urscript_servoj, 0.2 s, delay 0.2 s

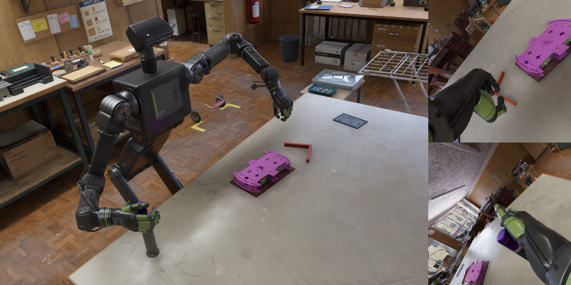R joints -6 32 40 92 115 -72 18, 411 -399 970, 25 97 0, 97 -25 0, 0, tips 64 96 80, 23 80 105, 4 84 111, -13 78 106, -32 69 91. L joints 4 100 -19 114 91 -35 3, 414 399 912, 0 1 -100, -94 34 1, 5, tips 18 -33 107, 18 -61 108, 6 -44 74, -10 -40 66, -21 -39 59. Torso joints 390. Base. Camera 1223 -950 1759, -58 63 -52, 77 63 -9
servoj([-0.1110, 0.5657, 0.6923, 1.6117, 1.9998, -1.2596, 0.3070]) # right
rq_move(255) # right
set_thumb([0.064, 0.096, 0.080]) # right
set_index([0.023, 0.080, 0.105]) # right
set_middle([0.004, 0.084, 0.111]) # right
set_ring([-0.013, 0.078, 0.106]) # right
set_little([-0.032, 0.069, 0.091]) # right
servoj([0.0611, 1.7526, -0.3383, 1.9975, 1.5883, -0.6055, 0.0530]) # left
rq_move(243) # left
set_thumb([0.018, -0.033, 0.107]) # left
set_index([0.018, -0.061, 0.108]) # left
set_middle([0.006, -0.044, 0.074]) # left
set_ring([-0.010, -0.040, 0.066]) # left
set_little([-0.021, -0.039, 0.059]) # left
set_torso([0.390])
set_base([0.000, 0.000, 0.0000])

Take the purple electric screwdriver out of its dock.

servoj([-0.1631, 0.5227, 0.7065, 1.7065, 1.9876, -1.2353, 0.3334]) # right
set_thumb([0.065, 0.096, 0.079]) # right
set_index([0.019, -0.061, 0.108]) # left
set_middle([0.006, -0.044, 0.073]) # left
